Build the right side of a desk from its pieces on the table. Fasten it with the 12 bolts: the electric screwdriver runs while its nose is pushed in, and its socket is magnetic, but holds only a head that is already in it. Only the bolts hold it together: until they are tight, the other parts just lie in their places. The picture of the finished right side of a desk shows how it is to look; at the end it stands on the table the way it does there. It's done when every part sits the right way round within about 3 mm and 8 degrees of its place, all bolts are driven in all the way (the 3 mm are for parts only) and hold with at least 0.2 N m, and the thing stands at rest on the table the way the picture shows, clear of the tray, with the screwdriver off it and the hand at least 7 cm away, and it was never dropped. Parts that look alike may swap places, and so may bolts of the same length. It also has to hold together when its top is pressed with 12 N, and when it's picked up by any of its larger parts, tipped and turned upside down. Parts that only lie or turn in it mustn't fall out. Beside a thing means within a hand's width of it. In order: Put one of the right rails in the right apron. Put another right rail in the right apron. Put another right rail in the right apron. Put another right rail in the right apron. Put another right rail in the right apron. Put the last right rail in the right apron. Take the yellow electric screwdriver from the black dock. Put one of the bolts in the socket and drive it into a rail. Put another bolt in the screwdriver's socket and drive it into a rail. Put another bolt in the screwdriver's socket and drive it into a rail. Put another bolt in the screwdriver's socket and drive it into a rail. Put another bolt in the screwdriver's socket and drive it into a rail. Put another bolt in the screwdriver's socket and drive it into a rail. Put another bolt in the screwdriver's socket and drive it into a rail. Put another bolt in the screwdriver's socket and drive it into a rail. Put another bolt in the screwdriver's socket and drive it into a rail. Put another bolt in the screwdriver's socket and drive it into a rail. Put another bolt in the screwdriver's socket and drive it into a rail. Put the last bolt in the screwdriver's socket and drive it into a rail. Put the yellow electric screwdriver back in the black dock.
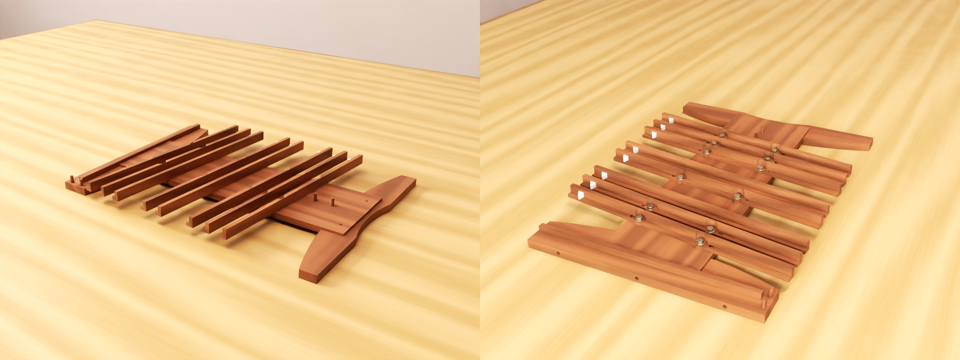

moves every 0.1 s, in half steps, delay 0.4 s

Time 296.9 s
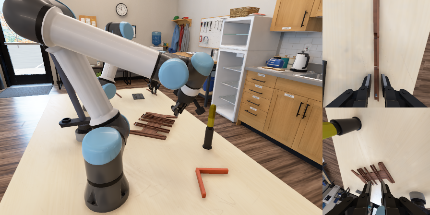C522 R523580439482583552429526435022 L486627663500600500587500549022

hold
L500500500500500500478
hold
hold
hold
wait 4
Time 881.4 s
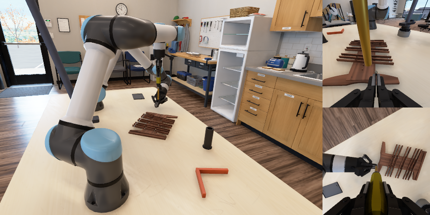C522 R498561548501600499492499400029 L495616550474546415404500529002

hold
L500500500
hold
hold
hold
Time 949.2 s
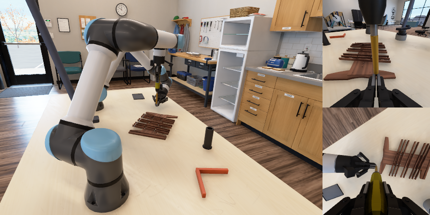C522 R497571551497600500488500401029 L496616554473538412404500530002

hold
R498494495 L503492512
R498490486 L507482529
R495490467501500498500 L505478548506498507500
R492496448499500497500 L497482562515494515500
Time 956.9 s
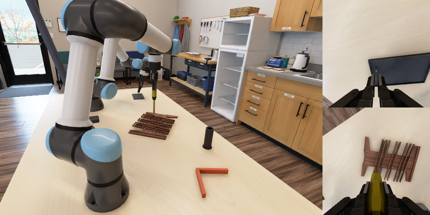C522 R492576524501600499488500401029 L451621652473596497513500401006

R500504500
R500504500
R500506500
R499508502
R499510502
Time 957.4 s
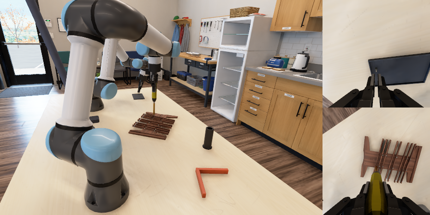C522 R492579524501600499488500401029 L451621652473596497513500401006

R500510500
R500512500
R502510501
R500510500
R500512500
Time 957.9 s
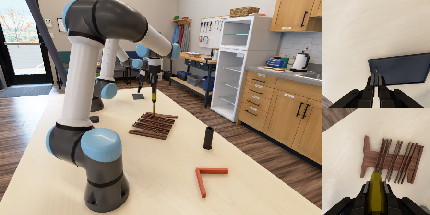C522 R492582524501600499488500401029 L451621652473596497513500401006

hold
hold
R500510500
hold
R500510500
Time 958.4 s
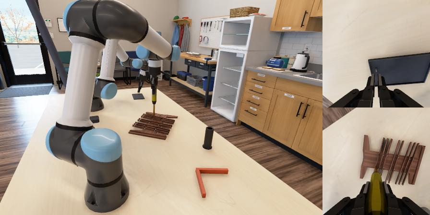C522 R492584524501600499488499401029 L451621652473596497513500401006

hold
R500510500
hold
hold
hold
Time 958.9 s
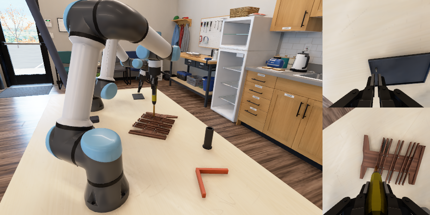C522 R492584524500600499488499401029 L451621652473596497513500401006

hold
hold
hold
R500510500
hold
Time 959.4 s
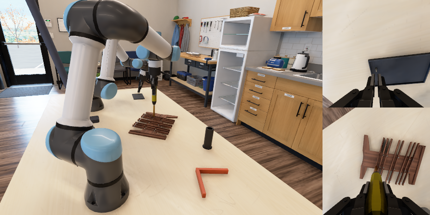C522 R492584524500600499488499401029 L451621652473596497513500401006

R500510500
R500510500
R500512500
hold
hold
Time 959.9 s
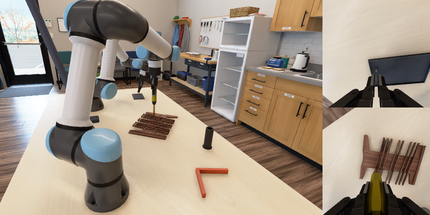C522 R492584524500600499488499401029 L451621652473596497513500401006

hold
hold
hold
hold
hold
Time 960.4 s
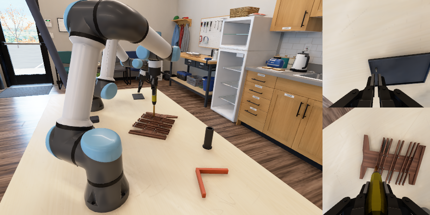C522 R492585524500600499488499401029 L451621652473596497513500401006

hold
hold
R500512500
hold
hold
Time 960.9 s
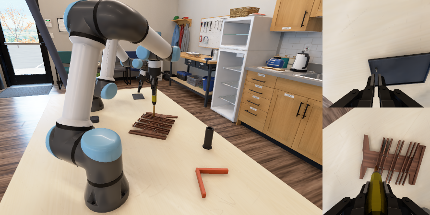C522 R492585524500600499488499401029 L451621652473596497513500401006

hold
L500502500
L496510498500498500500
L492516499
L494514499
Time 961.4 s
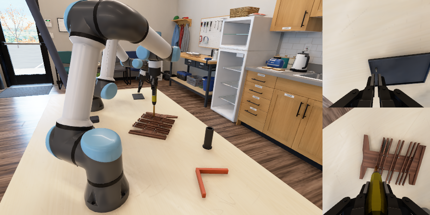C522 R492585524500600499488499401029 L451621652473596497513500401006

L496508498
L498506495
L500506496
L502506496
L502504496
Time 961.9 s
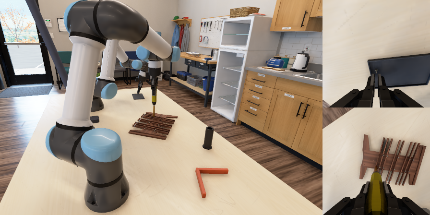C522 R492585524501600499488499401029 L450624652473596496514500401006

L502504496
L500504500
hold
hold
hold
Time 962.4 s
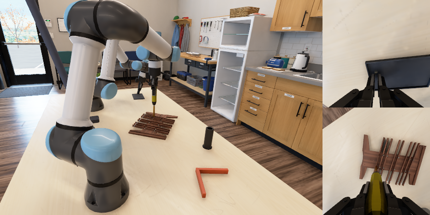C522 R492585524500600499488499401029 L450625651473596496514500401006

hold
hold
hold
hold
hold
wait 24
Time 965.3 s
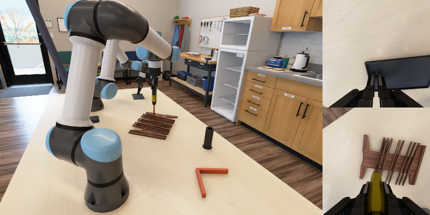C522 R492585524500600499488499401029 L450626651473596496514500401006

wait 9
L500502500500500500495
hold
hold
hold
hold
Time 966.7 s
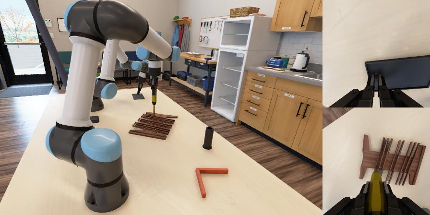C522 R492585524500600499488499401029 L450626651473596496514500401006

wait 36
L500498500
L504484500
L509466500
L508444497
L507432490497502501500
L519446462485516500500
L531474429470534498500
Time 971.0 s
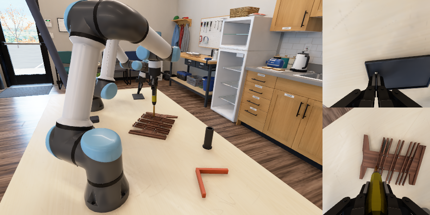C522 R492585524500600499488499401029 L450624651473596496514500401001

L536494409464542497500
R500510500 L537502401463542495500
L537508401462542492500
L537508401463542490500
L537508401462542488500
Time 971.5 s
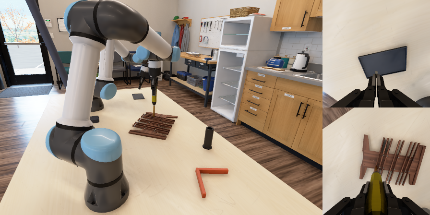C522 R492585524500600499488499401029 L455611643473596490501490400001

L537508401463540486500
L541506402463538486500
L544504399462540483500
L544504399461538479500
L543506397462536477500
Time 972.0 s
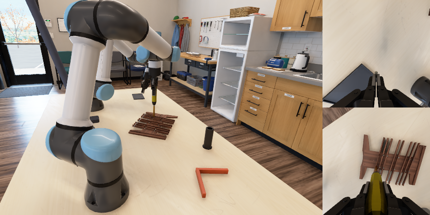C522 R492585524500600499488499401029 L465613616471591471461461417001

L542506400462536477500
L539506401463534475500
L539506401462532472500
L541506402463532471500
L540506400463532471500
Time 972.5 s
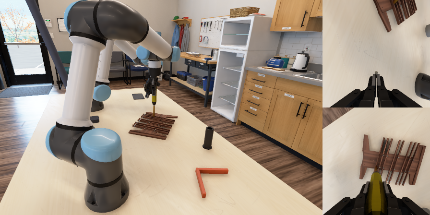C522 R492585524500600499488499401029 L476614589471583452429448453001

L539504401464528469500
R500512500 L538504403462526466500
L537506405463526464500
L535506411467524466500
L531506420472518470500
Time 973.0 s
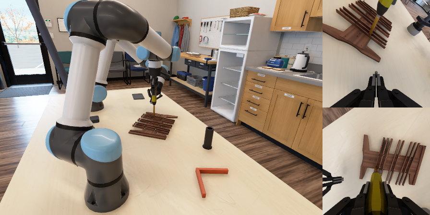C522 R492585524500600499488499401029 L487615562472571436408460496001

L522518440477512477500
L513530464487506485500
L505532485492502492500
L502524496
L500518500
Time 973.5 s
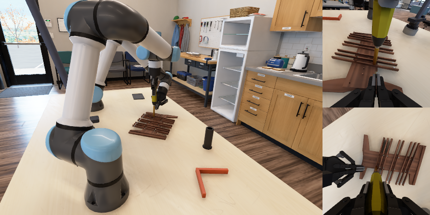C522 R492585524500600499488499401029 L496616538474558423404492526001

L502510501
L502506501
L499506502
hold
hold
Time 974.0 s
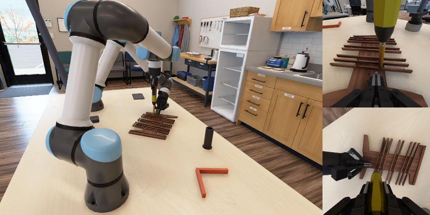C522 R492585524500600499488499401029 L498623533476554420404501529001

hold
hold
hold
hold
hold
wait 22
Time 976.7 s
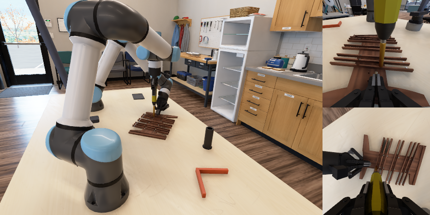C522 R492585524500600499488499401029 L498624533476554419404501529001

hold
hold
hold
hold
hold
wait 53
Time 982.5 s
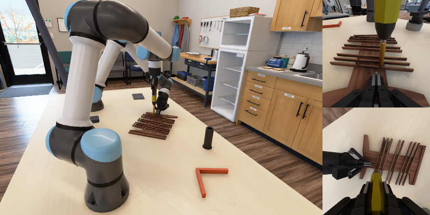C522 R492585524500600499488499401029 L498624533476554419404501529001

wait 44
R500510500
R500500500
R500488500
R501478498
R500466500
R500448504
R501436512 L497502501
R502424529 L497488503
R504422545 L496476509497502503500
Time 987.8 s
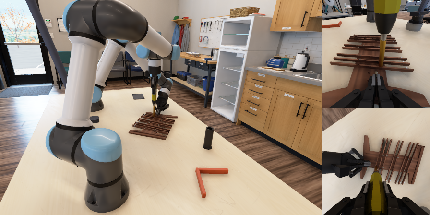C522 R492583524501600499488499401029 L498624533476554419404501529001

R509426554 L492476527477504512500
R513436560500500500500 L488482547459508519500
R512466562501500498500 L488482558450506520500
R511492564 L491478560448502519500
R508510556 L498476554454498515500
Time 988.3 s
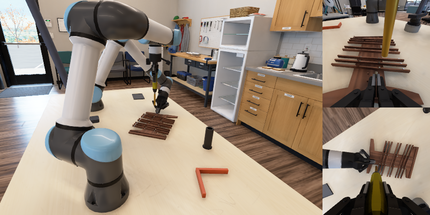C522 R493563532501600500488500401029 L498620535474552418405500530001

R506514542500500500500 L502476545463496510500
R502510529 L503482532473496506500
R501506518 L502490521481496505500
R501500507 L500496509
hold
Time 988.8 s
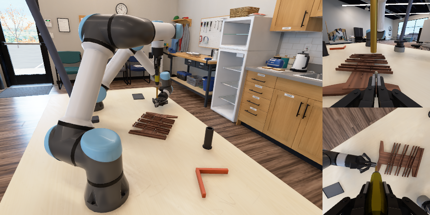C522 R496558547502600499488500401029 L496615549469512406405499531001

L500500500
hold
R500498500
hold
hold
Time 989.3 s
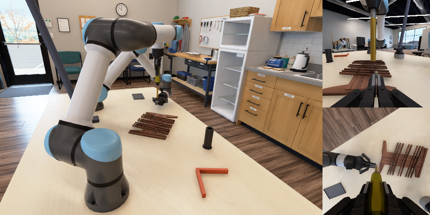C522 R496559550502600500488500401029 L496613553471500404404500529001

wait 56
R500500500500496500500
R497504501500484500500
R495510502500472500500
R492514503500464500500
R491514505500462500500
R494512504500466500500
R499510502500472500500
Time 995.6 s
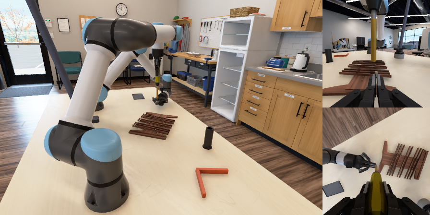C522 R496560551502600500496500400029 L496613553471500404404500529001

R500506500500482500500
R500502500500490500500
hold
R500498500500498500500
hold
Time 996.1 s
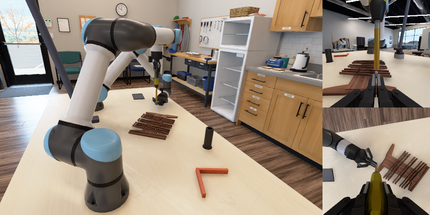C522 R495564551502600500526499403029 L496613553471500404404500529001

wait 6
R500500500
hold
R500502500
R500502500
R501502498
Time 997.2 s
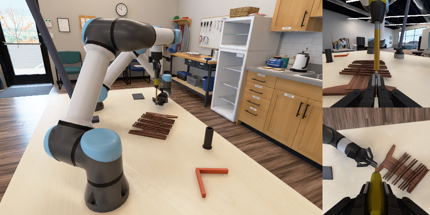C522 R495565551502600500529499404029 L496613553471500404404500529001

R501502498
hold
R500502500
L500498500
R502502501
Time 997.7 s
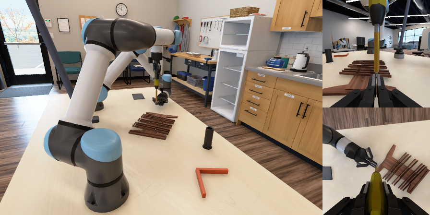C522 R495566551502600500529499404029 L496613553471500404404500529001

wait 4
R500502500
hold
hold
hold
R500500500
hold
hold
R500502500
hold
R500500500
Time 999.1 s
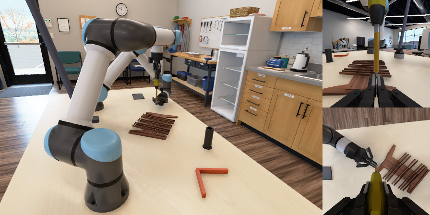C522 R495566551502600500529499404029 L496613553471500404404500529001

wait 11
R500496500
R498492499
hold
hold
hold
hold
hold
hold
hold
hold
hold
R501496503
R501494503
hold
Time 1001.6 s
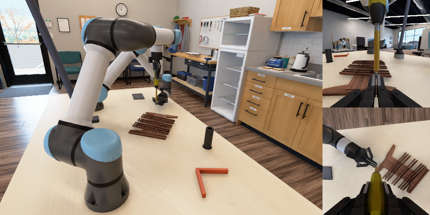C522 R495565551502600500529499404029 L496612553471500404404500529001

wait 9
R500500500
R500502500
R500502500
R500502500
R500502500
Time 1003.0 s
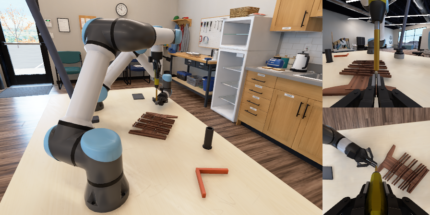C522 R495564551502600500529499404029 L496612553471500404404500529001

R500502500
R500502500
hold
R500500500
R500500500
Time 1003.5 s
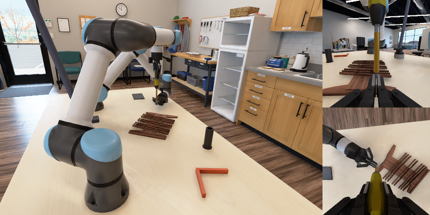C522 R495565551502600500529499404029 L496612553471500404404500529001

hold
R501502498
hold
R500500500
hold
hold
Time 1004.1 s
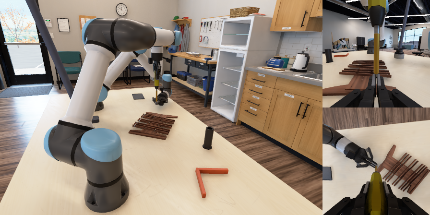C522 R495566551502600500529499404029 L496613553471500404404500529001

R500502500
hold
R500500500
hold
hold
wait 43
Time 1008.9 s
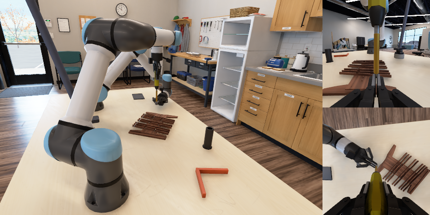C522 R495566551502600500529499404029 L496613553471500404404500529002

hold
L500500500500500500514
L500500500500500500508
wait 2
R500496500
R503494493 L503498512
R506492481 L508496527
R514496458 L511496544
R524506434 L513496554500500500508
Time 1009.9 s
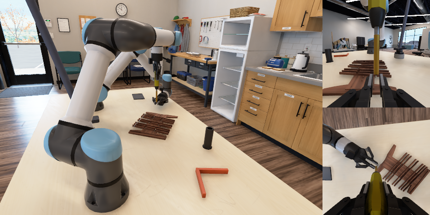C522 R495567551502600500529499404029 L496613553471500404404500529014

R530512417 L511496564
R531514409 L507496564
R532512412499500502500 L506498557
R531512420 L506500546
R524518436 L504500535
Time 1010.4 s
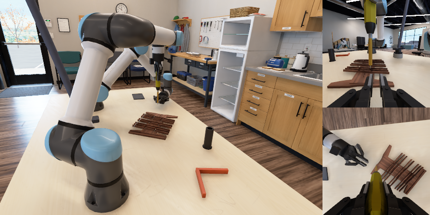C522 R498567543502600500529500404029 L498612562471501404404500529021

R517524457 L503502523
R508526477 L503502512
R501522494
R500512500
R500504500
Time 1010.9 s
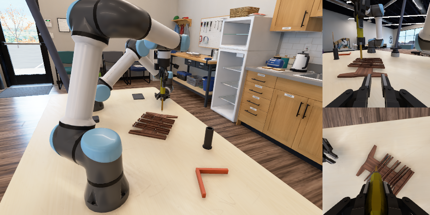C522 R506571521500600501529501404029 L500611576471501404404500529022

R500498500
hold
hold
hold
hold
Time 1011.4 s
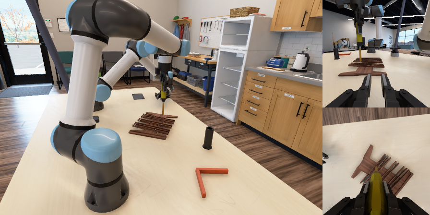C522 R507576518501600500529500404029 L500611578471501404404500529022

hold
hold
hold
hold
hold
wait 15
